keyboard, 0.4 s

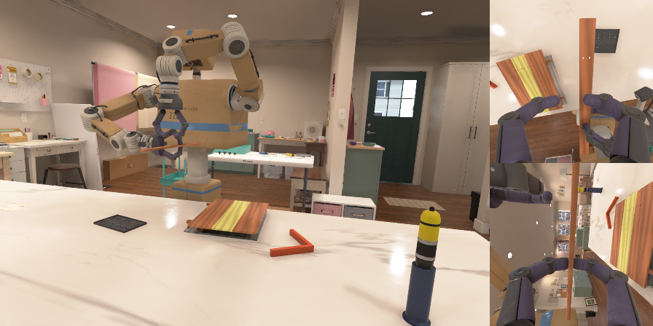R -226 117 1086, 91 0 -41, 0 100 0, 1, tips 0 -10 129, 0 7 130. L -248 83 996, 1 100 0, -91 1 41, 33, tips 0 25 130, 0 -24 130. Base. Camera 378, 1 16 99, 100 -4 0

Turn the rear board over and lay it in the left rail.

R> x1 L> a19 f1 w9
